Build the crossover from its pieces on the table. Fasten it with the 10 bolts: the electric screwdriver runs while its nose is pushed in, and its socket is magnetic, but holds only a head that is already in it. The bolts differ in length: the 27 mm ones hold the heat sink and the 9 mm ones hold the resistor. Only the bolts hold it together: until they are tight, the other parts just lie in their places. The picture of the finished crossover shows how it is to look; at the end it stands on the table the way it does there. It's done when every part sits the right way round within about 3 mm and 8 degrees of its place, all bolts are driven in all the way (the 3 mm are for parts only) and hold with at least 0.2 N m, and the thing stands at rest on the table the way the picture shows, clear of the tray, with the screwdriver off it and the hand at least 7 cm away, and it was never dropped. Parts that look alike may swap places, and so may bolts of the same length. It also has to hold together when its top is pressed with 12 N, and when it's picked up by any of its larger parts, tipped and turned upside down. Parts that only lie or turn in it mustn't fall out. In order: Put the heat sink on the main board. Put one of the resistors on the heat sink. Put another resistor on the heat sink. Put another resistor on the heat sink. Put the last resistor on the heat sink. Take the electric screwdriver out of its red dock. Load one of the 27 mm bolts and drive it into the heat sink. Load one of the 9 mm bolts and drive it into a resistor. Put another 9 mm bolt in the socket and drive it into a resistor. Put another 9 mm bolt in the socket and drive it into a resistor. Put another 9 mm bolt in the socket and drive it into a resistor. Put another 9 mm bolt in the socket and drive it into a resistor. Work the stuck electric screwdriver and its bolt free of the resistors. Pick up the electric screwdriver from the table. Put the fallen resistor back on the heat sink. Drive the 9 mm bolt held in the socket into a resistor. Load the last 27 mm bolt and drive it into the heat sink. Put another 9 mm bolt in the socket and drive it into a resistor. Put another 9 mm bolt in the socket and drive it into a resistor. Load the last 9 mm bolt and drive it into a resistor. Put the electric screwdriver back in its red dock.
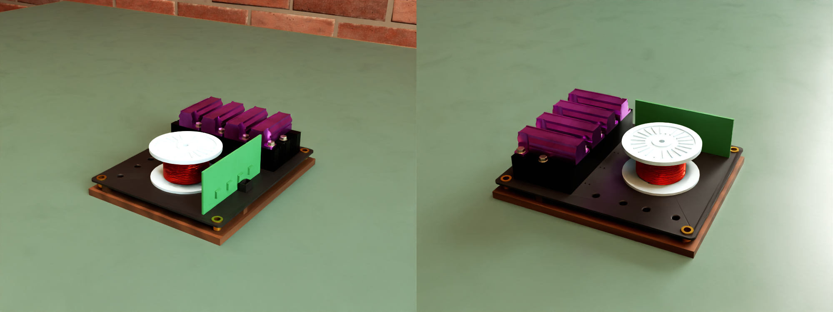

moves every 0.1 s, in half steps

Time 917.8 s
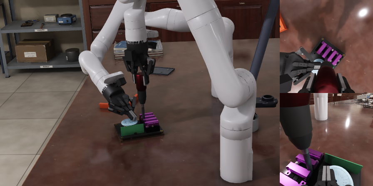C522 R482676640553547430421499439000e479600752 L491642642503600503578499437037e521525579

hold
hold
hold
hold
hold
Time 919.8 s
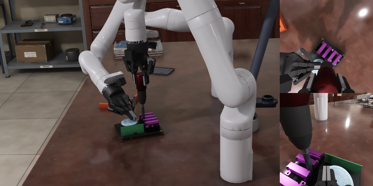C522 R482676640553547430421499439000e479600752 L491642642503600503578499437037e521525579

hold
hold
hold
hold
hold
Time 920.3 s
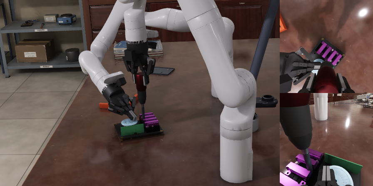C522 R482676640553547430421499439000e479600752 L491642642503600503578499437037e521525579

hold
hold
hold
hold
hold
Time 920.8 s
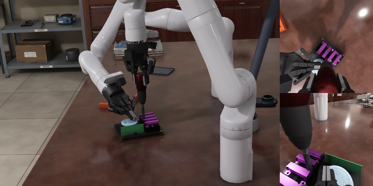C522 R482676640553547430421499439000e479600752 L491642642503600503578499437037e521525579

hold
hold
hold
hold
hold
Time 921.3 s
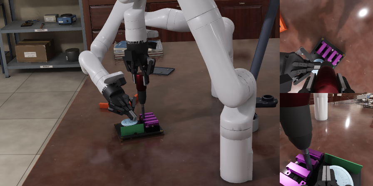C522 R482676640553547430421499439000e479600752 L491642642503600503578499437037e521525579

hold
hold
hold
hold
hold
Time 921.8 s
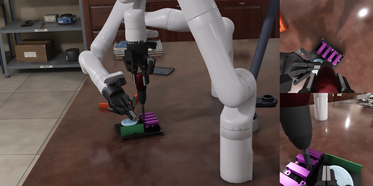C522 R482676640553547430421499439000e479600752 L491642642503600503578499437037e521525579

hold
hold
hold
hold
hold
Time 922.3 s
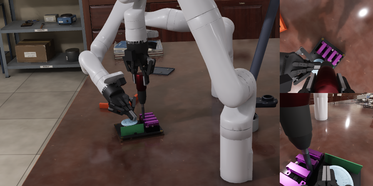C522 R482676640553547430421499439000e479600752 L491642642503600503578499437037e521525579

hold
hold
hold
hold
hold
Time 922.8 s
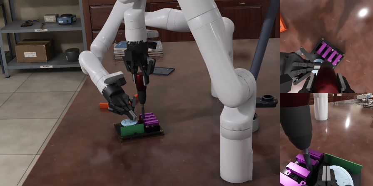C522 R482676640553547430421499439000e479600752 L491642642503600503578499437037e521525579

hold
hold
hold
hold
hold
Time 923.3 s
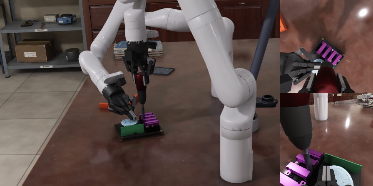C522 R482676640553547430421499439000e479600752 L491642642503600503578499437037e521525579

hold
hold
hold
hold
hold
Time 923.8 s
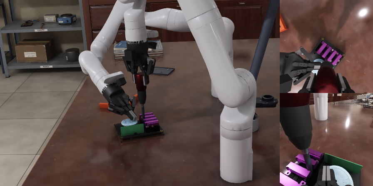C522 R482676640553547430421499439000e479600752 L491642642503600503578499437037e521525579

hold
hold
hold
hold
hold
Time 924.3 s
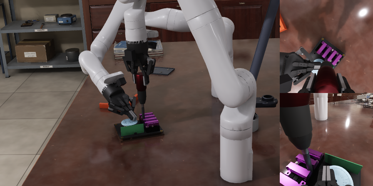C522 R482676640553547430421499439000e479600752 L491642642503600503578499437037e521525579

hold
hold
hold
hold
hold
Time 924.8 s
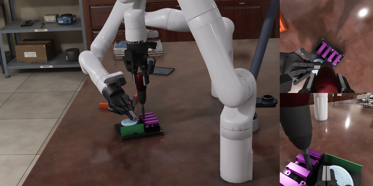C522 R482676640553547430421499439000e479600752 L491642642503600503578499437037e521525579

hold
hold
hold
hold
hold
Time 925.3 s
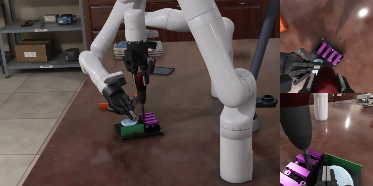C522 R482676640553547430421499439000e479600752 L491642642503600503578499437037e521525579

hold
hold
hold
hold
hold
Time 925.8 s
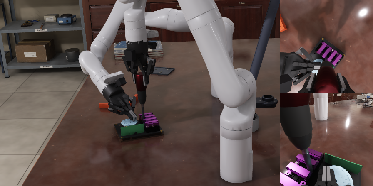C522 R482676640553547430421499439000e479600752 L491642642503600503578499437037e521525579

hold
hold
hold
hold
hold
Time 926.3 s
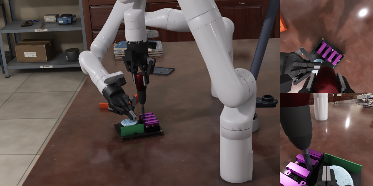C522 R482676640553547430421499439000e479600752 L491642642503600503578499437037e521525579

hold
hold
hold
hold
hold
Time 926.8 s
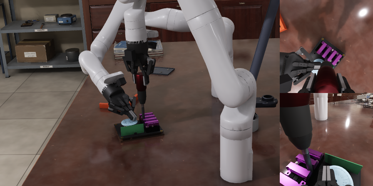C522 R482676640553547430421499439000e479600752 L491642642503600503578499437037e521525579

hold
hold
hold
hold
hold
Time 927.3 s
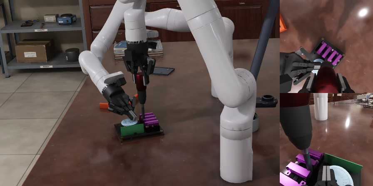C522 R482676640553547430421499439000e479600752 L491642642503600503578499437037e521525579

hold
hold
hold
hold
hold
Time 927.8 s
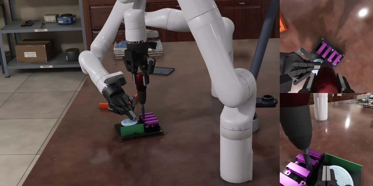C522 R482676640553547430421499439000e479600752 L491642642503600503578499437037e521525579

hold
hold
hold
hold
hold
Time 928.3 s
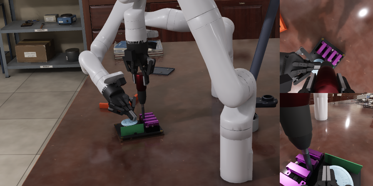C522 R482676640553547430421499439000e479600752 L491642642503600503578499437037e521525579

hold
hold
hold
hold
hold
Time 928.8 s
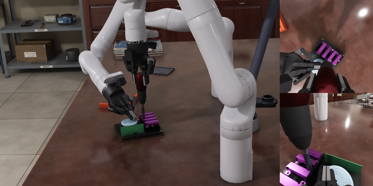C522 R482676640553547430421499439000e479600752 L491642642503600503578499437037e521525579

hold
hold
hold
hold
hold
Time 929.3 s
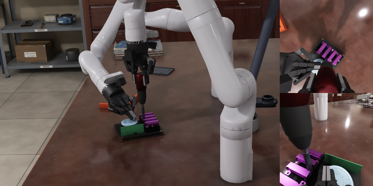C522 R482676640553547430421499439000e479600752 L491642642503600503578499437037e521525579

hold
hold
hold
hold
hold
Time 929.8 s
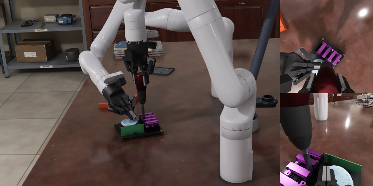C522 R482676640553547430421499439000e479600752 L491642642503600503578499437037e521525579

hold
hold
hold
hold
hold
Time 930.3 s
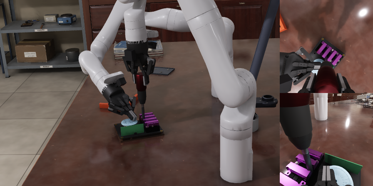C522 R482676640553547430421499439000e479600752 L491642642503600503578499437037e521525579

hold
hold
hold
hold
hold
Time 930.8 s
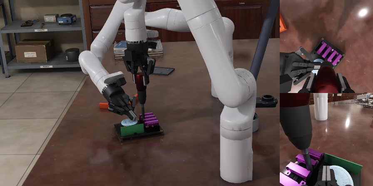C522 R482676640553547430421499439000e479600752 L491642642503600503578499437037e521525579

hold
hold
hold
hold
hold
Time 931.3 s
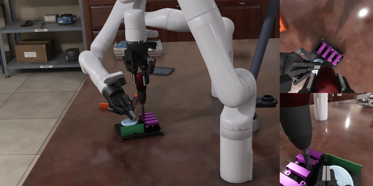C522 R482676640553547430421499439000e479600752 L491642642503600503578499437037e521525579

hold
hold
hold
hold
hold
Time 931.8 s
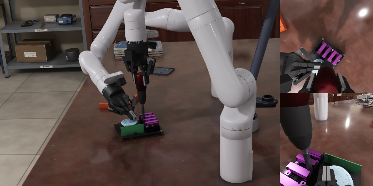C522 R482676640553547430421499439000e479600752 L491642642503600503578499437037e521525579

hold
hold
hold
hold
hold
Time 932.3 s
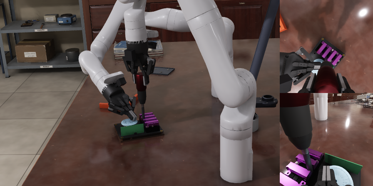C522 R482676640553547430421499439000e479600752 L491642642503600503578499437037e521525579

hold
hold
hold
hold
hold
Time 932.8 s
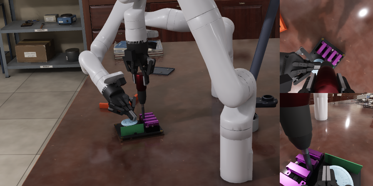C522 R482676640553547430421499439000e479600752 L491642642503600503578499437037e521525579

hold
hold
hold
hold
hold
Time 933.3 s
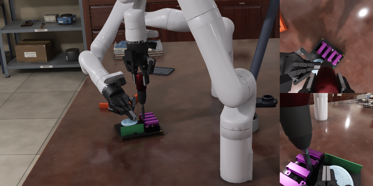C522 R482676640553547430421499439000e479600752 L491642642503600503578499437037e521525579

hold
hold
hold
hold
hold
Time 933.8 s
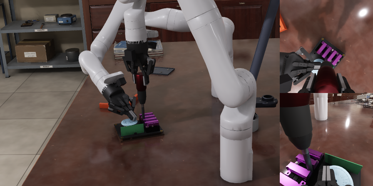C522 R482676640553547430421499439000e479600752 L491642642503600503578499437037e521525579

hold
hold
hold
hold
hold
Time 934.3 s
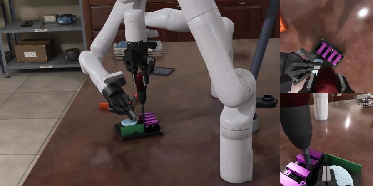C522 R482676640553547430421499439000e479600752 L491642642503600503578499437037e521525579

hold
hold
hold
hold
hold
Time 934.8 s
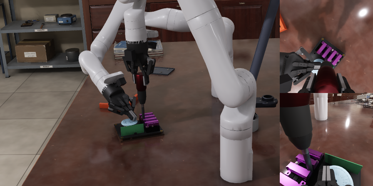C522 R482676640553547430421499439000e479600752 L491642642504600503578499437037e521525579

hold
hold
hold
hold
hold
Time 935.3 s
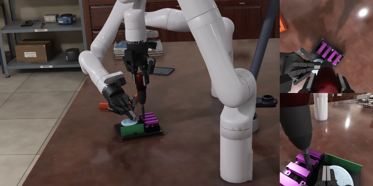C522 R482676640553547430421499439000e479600752 L491642642503600503578499437037e521525579

hold
hold
hold
hold
hold
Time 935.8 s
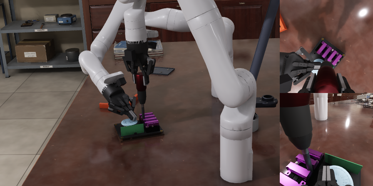C522 R482676640553547430421499439000e479600752 L491642642503600503578499437037e521525579

hold
hold
hold
hold
hold
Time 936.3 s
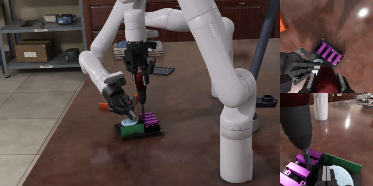C522 R482676640553547430421499439000e479600752 L491642642503600503578499437037e521525579

hold
hold
hold
hold
hold
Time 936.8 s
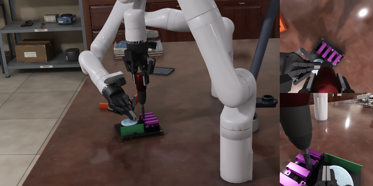C522 R482676640553547430421499439000e479600752 L491642642503600503578499437037e521525579

hold
hold
hold
hold
hold
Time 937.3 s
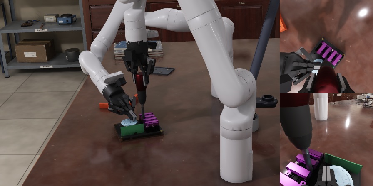C522 R482676640553547430421499439000e479600752 L491642642503600503578499437037e521525579

hold
hold
hold
hold
hold
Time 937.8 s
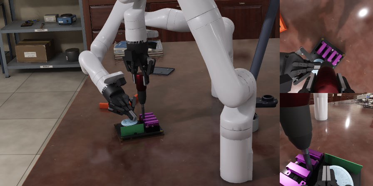C522 R482676640553547430421499439000e479600752 L491642642503600503578499437037e521525579

hold
hold
hold
hold
hold
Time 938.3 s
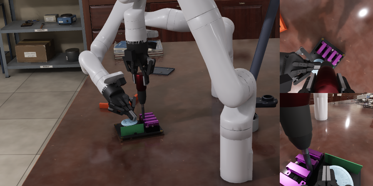C522 R482676640553547430421499439000e479600752 L491642642503600503578499437037e521525579

hold
hold
hold
hold
hold
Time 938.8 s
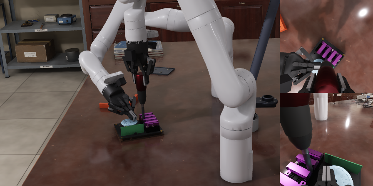C522 R482676640553547430421499439000e479600752 L491642642503600503578499437037e521525579

hold
hold
hold
hold
hold
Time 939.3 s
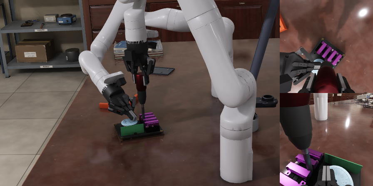C522 R482676640553547430421499439000e479600752 L491642642503600503578499437037e521525579

hold
hold
hold
hold
hold
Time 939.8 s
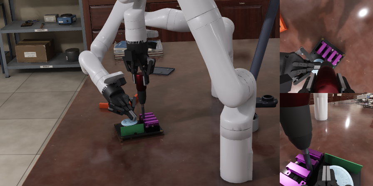C522 R482676640553547430421499439000e479600752 L491642642504600503578499437037e521525579

hold
hold
hold
hold
hold
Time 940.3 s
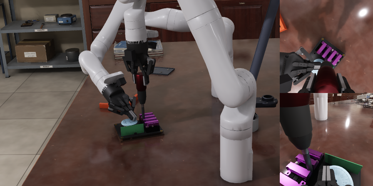C522 R482676640553547430421499439000e479600752 L491642642503600503578499437037e521525579

hold
hold
hold
hold
hold
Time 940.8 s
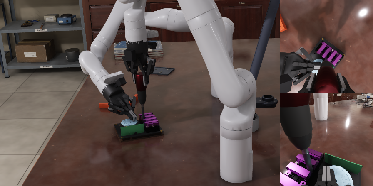C522 R482676640553547430421499439000e479600752 L491642642503600503578499437037e521525579

hold
hold
hold
hold
hold
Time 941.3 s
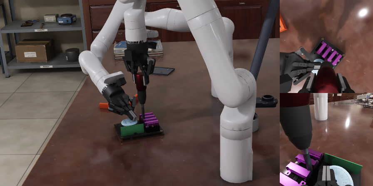C522 R482676640553547430421499439000e479600752 L491642642503600503578499437037e521525579

hold
hold
hold
hold
hold
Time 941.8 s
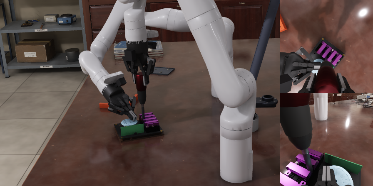C522 R482676640553547430421499439000e479600752 L491642642503600503578499437037e521525579

hold
hold
hold
hold
hold
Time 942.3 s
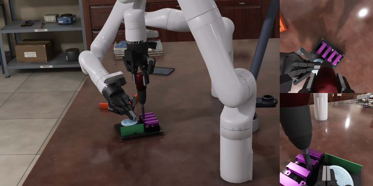C522 R482676640553547430421499439000e479600752 L491642642504600503578499437037e521525579

hold
hold
hold
hold
hold
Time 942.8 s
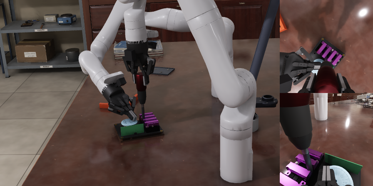C522 R482676640553547430421499439000e479600752 L491642642503600503578499437037e521525579

hold
hold
hold
hold
hold
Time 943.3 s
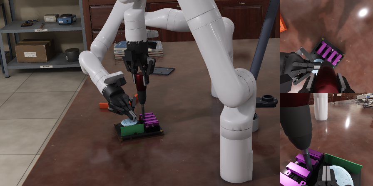C522 R482676640553547430421499439000e479600752 L491642642503600503578499437037e521525579

hold
hold
hold
hold
hold
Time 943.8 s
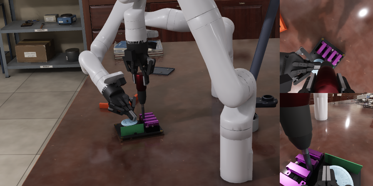C522 R482676640553547430421499439000e479600752 L491642642503600503578499437037e521525579

hold
hold
hold
hold
hold
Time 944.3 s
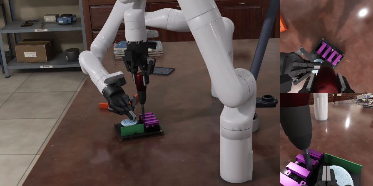C522 R482676640553547430421499439000e479600752 L491642642503600503578499437037e521525579

hold
hold
hold
hold
hold
